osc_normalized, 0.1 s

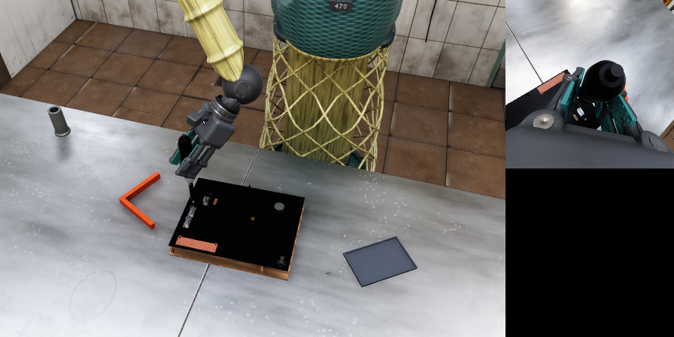R 671 -333 966, 36 -54 -76, -84 -54 -2, 29. Base. Camera 1410 -82 1762, -68 -9 -73, -13 99 0

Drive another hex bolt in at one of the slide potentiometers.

[-0.003, -0.011, -0.018, 0.003, 0.000, -0.008, 1.00, 0.000, 0.000, 0.000]
